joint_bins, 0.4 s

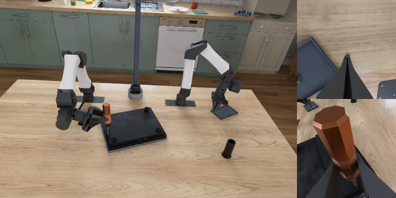R joints 1 23 99 56 21 92, 423 -118 171, -1 93 -36, 100 1 -1, 31. L joints -76 -2 128 63 81 91, 179 482 39, 11 -19 -98, -23 -96 16, 1. Camera 1206 47 850, -81 3 -58, 0 100 5

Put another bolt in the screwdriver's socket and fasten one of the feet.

130 125 124 133 131 129 73 166 136 140 148 89 90 0
